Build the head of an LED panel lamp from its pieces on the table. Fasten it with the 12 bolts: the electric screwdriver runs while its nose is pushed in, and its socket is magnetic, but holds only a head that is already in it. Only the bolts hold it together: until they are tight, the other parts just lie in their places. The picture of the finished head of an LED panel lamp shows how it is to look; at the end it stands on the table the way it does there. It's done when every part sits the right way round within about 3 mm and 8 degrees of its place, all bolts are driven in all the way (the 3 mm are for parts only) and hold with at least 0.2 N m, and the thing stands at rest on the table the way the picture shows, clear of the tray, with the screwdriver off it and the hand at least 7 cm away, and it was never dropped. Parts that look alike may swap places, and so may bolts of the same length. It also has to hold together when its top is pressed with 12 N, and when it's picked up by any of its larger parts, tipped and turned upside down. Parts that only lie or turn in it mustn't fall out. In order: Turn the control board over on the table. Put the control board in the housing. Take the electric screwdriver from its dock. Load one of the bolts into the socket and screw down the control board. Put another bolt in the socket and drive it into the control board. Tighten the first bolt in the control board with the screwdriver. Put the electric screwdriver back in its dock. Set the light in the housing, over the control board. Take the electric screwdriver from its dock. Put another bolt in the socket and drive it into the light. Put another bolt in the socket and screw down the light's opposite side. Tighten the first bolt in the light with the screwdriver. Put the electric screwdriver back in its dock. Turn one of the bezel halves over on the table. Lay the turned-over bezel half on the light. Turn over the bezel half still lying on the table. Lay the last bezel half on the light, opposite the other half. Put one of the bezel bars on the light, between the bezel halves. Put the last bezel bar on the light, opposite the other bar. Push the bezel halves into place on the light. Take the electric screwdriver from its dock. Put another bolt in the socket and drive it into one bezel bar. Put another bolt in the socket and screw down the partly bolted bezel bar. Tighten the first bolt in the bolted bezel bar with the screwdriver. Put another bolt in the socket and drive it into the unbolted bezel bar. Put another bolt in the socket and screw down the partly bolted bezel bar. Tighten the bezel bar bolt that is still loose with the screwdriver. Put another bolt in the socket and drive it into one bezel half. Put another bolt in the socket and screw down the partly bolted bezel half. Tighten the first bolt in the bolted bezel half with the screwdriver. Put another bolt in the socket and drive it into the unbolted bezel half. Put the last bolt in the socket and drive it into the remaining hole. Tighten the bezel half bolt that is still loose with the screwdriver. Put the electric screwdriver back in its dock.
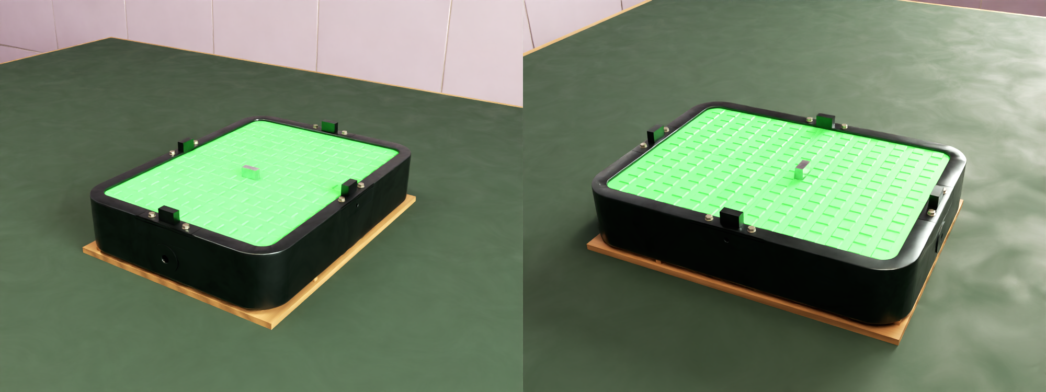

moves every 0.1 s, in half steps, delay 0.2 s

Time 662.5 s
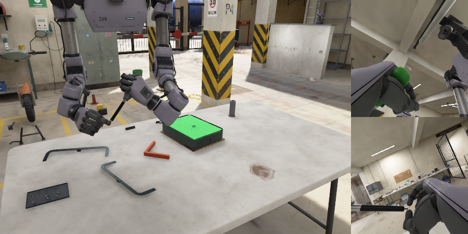C522 R439587450593536490501469405001t516535609i522558609m505544574r489540566l473537560e372567555 L444556490413485547513584552004t514479627i520464617m505456578r489461576l473464573e479558552

R493518486499496504500 L503504497503498497500
R496524485498492508500 L505510495507494496500
R498530489499488512500 L510518494510490494500
R501534494498482518500 L514528491514486491500
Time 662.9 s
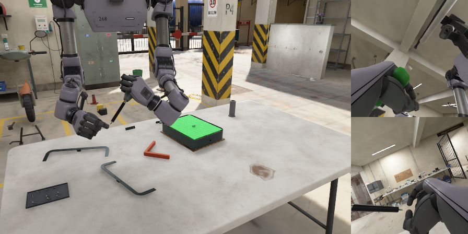C522 R438591447592538492505468405001t516535609i522558609m505544574r489540566l473537560e370567551 L444557489412484544513582555004t514479627i520464617m505456578r489461576l473464573e479558553

R504540499496476524500 L517534488519482488500
R506540499496474526500 L516534485523482489500
R506540501496472526500 L515536487525482490500
R508538502496472526500 L515534487523482489500
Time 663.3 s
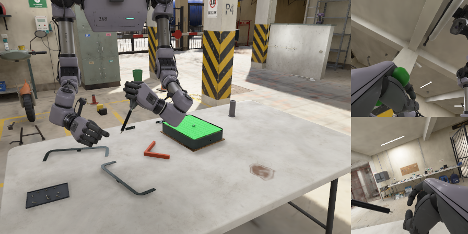C522 R438600447585552506525469408001t516535609i522558609m505544574r489540566l473537560e370566543 L447564486406485532511573568004t514479627i520464617m505456578r489461576l473464573e482560558

R508540500496472526500 L515536487525480490500
R510542500497472528500 L514536485527480492500
R510540500495474528500 L512534486527482492500
R510540502496474526500 L512534486529484493500
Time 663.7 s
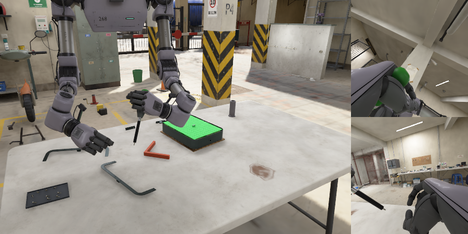C522 R439609448571567520549473417001t516535609i522558609m505544574r489540566l473537560e374564534 L450572482402487516505558582004t514479627i520464617m505456578r489461576l473464573e483563565

R510542502496472526500 L512536484531482493500
R512542503495472528500 L512538486531482493500
R510540500495474528500 L510534486530484495500
R512540503496474526500 L510534486532484495500
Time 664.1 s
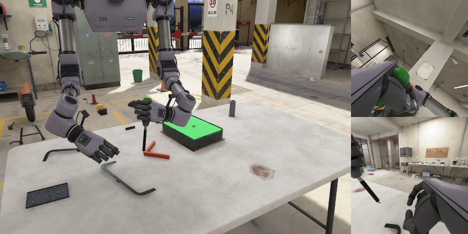C522 R441618449552580530569482429001t516535609i522558609m505544574r489540566l473537560e380561525 L452580479401489501497539592004t514479627i520464617m505456578r489461576l473464573e482565571

R510540502496472526500 L508532483534486496500
R510540502495472528500 L506532485532486493500
R512538501496474526500 L505532489530486495500
R508524502496484516500 L502520492519492496500
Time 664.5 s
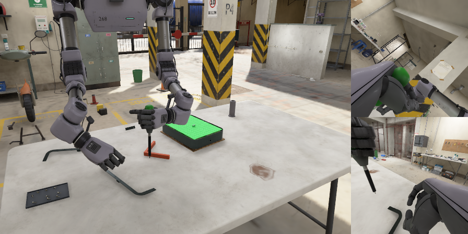C522 R442628450529589536584495445001t516535609i522558609m505544574r489540566l473537560e389555515 L454588475401493489488515598004t514479627i520464617m505456578r489461576l473464573e480566576

R502508500499494506500
hold
L500498500
hold
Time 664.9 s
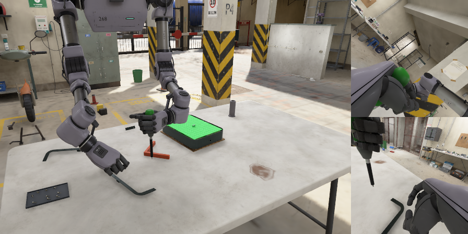C522 R443631450520591537588500452001t516535609i522558609m505544574r489540566l473537560e392552511 L454590474401495485485507599004t514478627i520464617m505456578r489461576l473464573e478566578

L500500500500500498500
hold
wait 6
B498502501
B494509502
